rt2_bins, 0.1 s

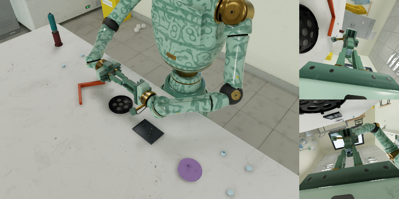R 449 -27 890, 1 100 0, -100 1 1, 21. L 450 -7 889, 0 -100 1, 1 1 100, 21. Camera 989 649 1630, -51 -49 -71, -69 72 0

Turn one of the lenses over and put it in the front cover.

0 128 128 128 128 128 128 211 128 128 128 128 128 128 175
